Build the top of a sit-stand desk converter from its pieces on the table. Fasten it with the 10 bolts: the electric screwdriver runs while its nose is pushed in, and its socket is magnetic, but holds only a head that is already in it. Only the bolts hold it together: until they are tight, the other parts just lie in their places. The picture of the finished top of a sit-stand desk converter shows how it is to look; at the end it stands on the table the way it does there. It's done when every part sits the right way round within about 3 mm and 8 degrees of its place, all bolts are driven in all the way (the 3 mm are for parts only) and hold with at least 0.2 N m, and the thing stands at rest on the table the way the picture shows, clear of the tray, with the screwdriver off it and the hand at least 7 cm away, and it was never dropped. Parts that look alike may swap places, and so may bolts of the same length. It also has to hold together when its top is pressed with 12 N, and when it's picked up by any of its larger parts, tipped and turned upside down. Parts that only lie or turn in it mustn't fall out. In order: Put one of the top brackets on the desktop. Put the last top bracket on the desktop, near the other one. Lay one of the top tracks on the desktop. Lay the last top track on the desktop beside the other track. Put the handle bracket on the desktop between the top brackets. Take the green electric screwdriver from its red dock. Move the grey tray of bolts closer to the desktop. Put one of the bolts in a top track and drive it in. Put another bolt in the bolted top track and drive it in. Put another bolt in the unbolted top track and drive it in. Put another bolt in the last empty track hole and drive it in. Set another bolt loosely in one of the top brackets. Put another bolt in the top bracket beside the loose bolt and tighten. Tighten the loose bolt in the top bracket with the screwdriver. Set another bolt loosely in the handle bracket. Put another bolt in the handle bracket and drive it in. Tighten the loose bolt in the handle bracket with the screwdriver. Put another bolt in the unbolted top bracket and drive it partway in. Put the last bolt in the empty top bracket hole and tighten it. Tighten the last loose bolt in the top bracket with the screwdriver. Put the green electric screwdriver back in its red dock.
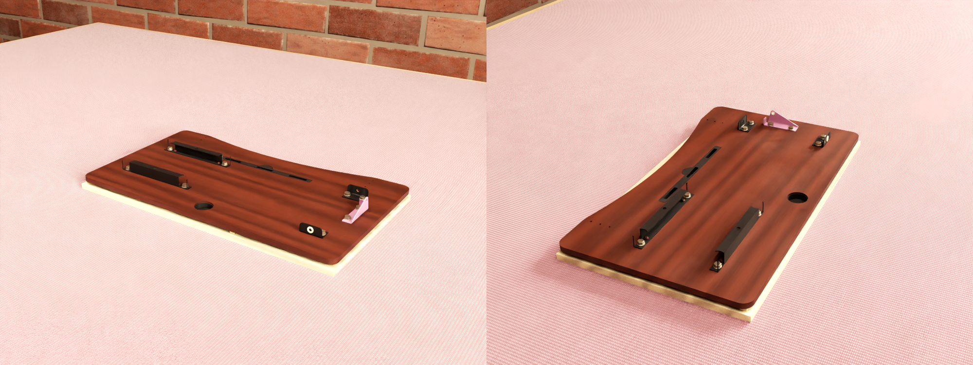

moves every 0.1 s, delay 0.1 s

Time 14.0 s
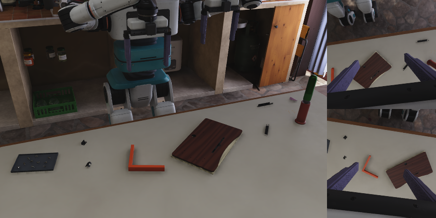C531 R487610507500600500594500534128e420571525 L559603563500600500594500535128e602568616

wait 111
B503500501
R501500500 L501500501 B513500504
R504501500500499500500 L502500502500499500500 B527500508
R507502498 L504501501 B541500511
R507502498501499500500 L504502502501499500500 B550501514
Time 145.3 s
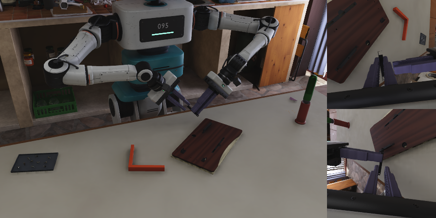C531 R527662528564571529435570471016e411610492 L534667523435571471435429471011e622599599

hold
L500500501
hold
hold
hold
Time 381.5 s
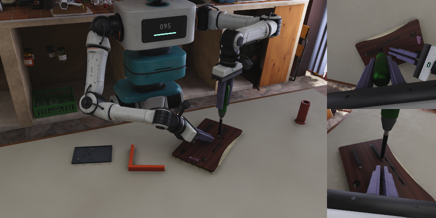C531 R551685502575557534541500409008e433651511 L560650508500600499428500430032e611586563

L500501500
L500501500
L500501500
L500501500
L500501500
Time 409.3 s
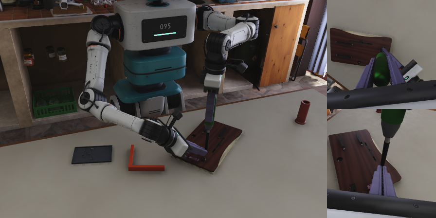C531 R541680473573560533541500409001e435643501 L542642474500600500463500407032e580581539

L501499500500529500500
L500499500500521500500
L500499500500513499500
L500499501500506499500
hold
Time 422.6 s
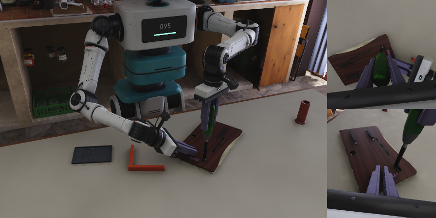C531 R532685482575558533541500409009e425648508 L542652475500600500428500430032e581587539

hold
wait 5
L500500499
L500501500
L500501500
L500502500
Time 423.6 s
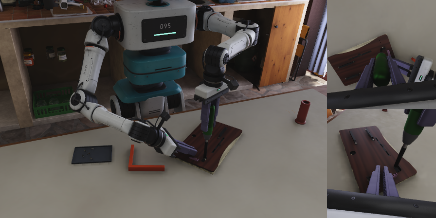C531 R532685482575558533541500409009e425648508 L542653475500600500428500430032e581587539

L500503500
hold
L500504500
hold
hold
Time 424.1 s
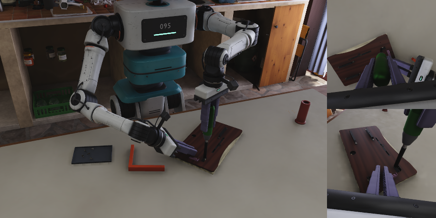C531 R532685482575558533541500409009e425648508 L542653475500600500428500430032e581587539

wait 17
L500502499
L500501499
L500500500
L500500500
L500500500
hold
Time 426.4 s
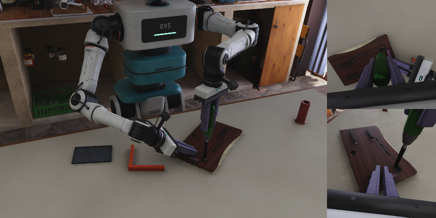C531 R532685482575558533541500409009e425648508 L542653475500600500428500430032e581587539

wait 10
L500499500
L500498500
L500495500
L500492499
R500501500 L499487499
R499499500 L498481499
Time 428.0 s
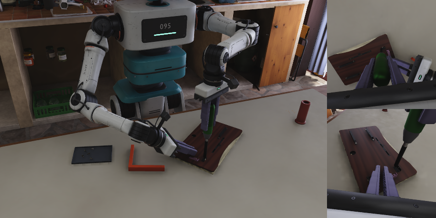C531 R532685482575558533541500409009e425648508 L542651475500600500428500430032e581586539

R497494499 L496477498
R495487497 L494475497
R488483496498499500500 L494477497
R480483495495497500500 L495483497
R470486495490494501500 L496490499
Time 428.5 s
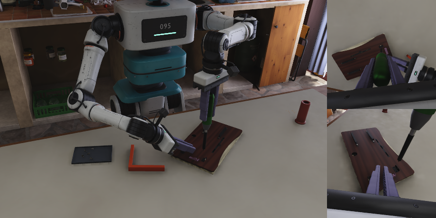C531 R529681481574559533542499409009e422646507 L539640473500600500428500430032e578581538

R460492495485491503500 L498495500
R453498496481488504500e467487503
R448502497477485505500
R446504498476482506500
R445505497477481507500
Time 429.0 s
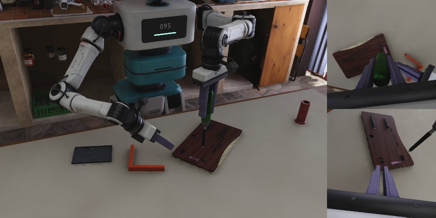C531 R503677478562574524561472426009e401636509 L538637473500600500428500430032e576579538

R445505497478481508500
R445505497479480508500
R445504498480479509500 L500499500
R445503498482478510500
R445503497483478511500
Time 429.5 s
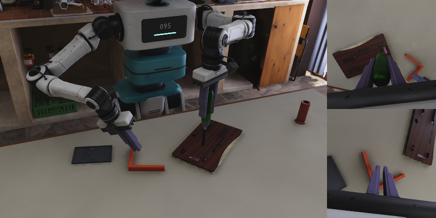C531 R476679478545589511585461465009e385624514 L538637473500600500428500430032e576579538

R445504497484477512500
R445504498485477513500
R445503497486477513500
R449503498488478513500
R454505498490480513500
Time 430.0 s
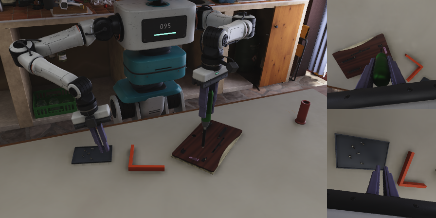C531 R442681476518598495596483521009e370595523 L538637473500600500428500430032e576579538

R463508498492484510500
R474509499495489507500
R485509500497494504500
R494508500499497502500
R499506500
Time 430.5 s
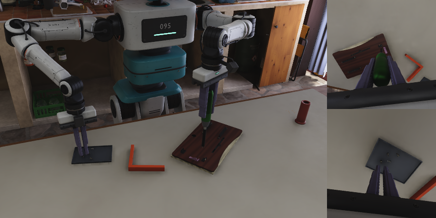C531 R427686476506599487590500543009e369586525 L539637473500600500428500430032e576579538

hold
hold
hold
hold
hold
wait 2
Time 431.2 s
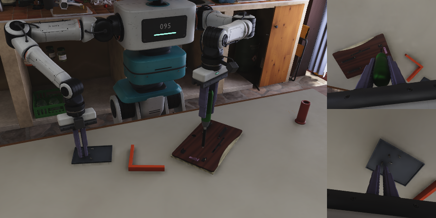C531 R427687476506599488590500544009e369587524 L539637473500600500428500430032e576579538

hold
hold
hold
hold
hold
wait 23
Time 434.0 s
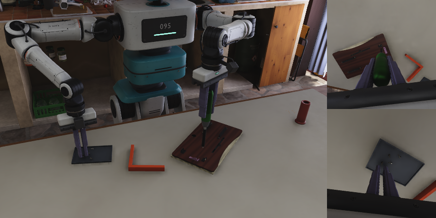C531 R427687476506599488590500544009e369587524 L539637473500600500428500430032e576579538

hold
hold
hold
hold
hold
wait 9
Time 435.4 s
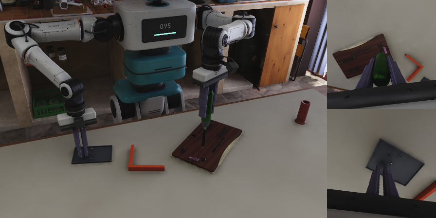C531 R427687476506599488590500544009e369587524 L539637473500600500428500430032e576579538

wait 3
R499498500 L500497500
R499494500 L500494500
R503490499500501499500 L500490500
R509487499501503498500 L500487500
R518486499503507496500 L501488501
R528488498505511494500 L503495502
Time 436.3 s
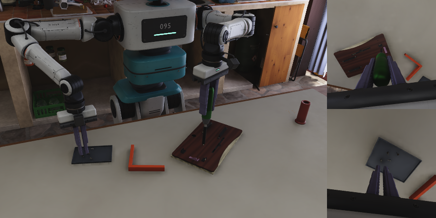C531 R429683476507599488591498542009e369585525 L539634473500600500429500430032e576578538

R538492496507514491500 L505506503
R548495496508517489500 L505517504
R553497495510518489500 L505522503
R554498494511518490500 L504521503
R554499495512519490500 L502517502
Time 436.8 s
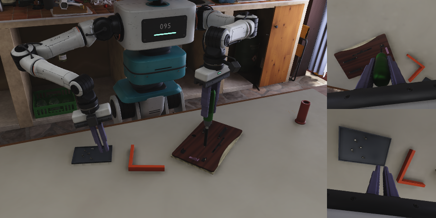C531 R454678473524597499597476509009e379616516 L541640475500600500428500430032e580581539

R554499495512519490500 L500513501
R553499496513518491500 L500510500
R553498496514518491500 L500508500
R553497496514517491500 L500506500
R553497495515517492500 L500503500
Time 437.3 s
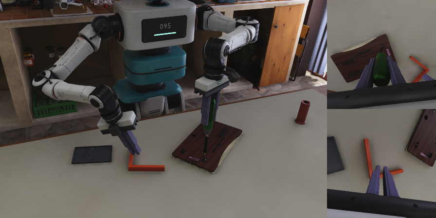C531 R484678470543590512587463467009e399632506 L541647475500600500428500430032e581584539

R552497495516517493500 L500501500
R552497496516516493500e540516492 L500500500
R552497496517516493500
R552497496518515494500
R552497496518514495500
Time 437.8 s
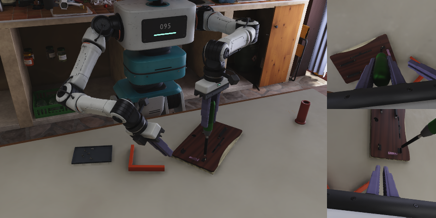C531 R510676467558579522568468435009e417639502 L541648475500600500428500430032e581585539

R553497495518514495500
R551497495518513496500
R546499495517512497500
R537504495514510497500
R527510496510507497500
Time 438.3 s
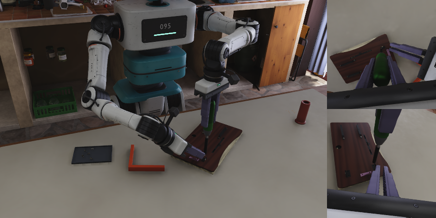C531 R541675464571562532546493411009e445639498 L541648475500600500428500430032e581585539

R516515497506504498500
R507516499
R501515500500501500500
R500513500
R500509500
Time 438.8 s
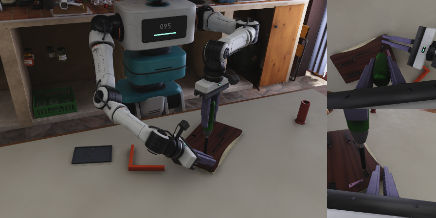C531 R547683463574558534541500409009e451639499 L541648475500600500428500430032e581585539

R500505500
R499504500
R500503500
hold
hold
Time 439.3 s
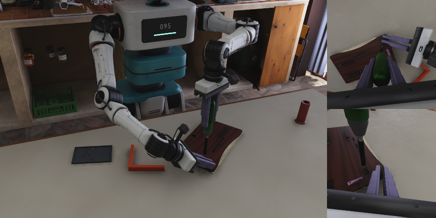C531 R547685463575558533541500409009e451639499 L541648475500600500428500430032e581585539

R499502500
hold
hold
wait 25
L500500500
hold
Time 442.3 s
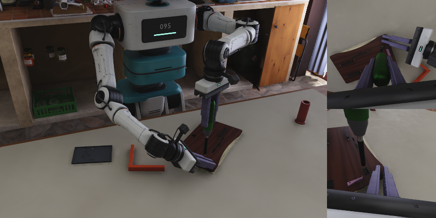C531 R547685463575557533541500409009e451639499 L541648475500600500428500430032e581585539

L500501500
L500502500
L500502500
L501502500
L501502500
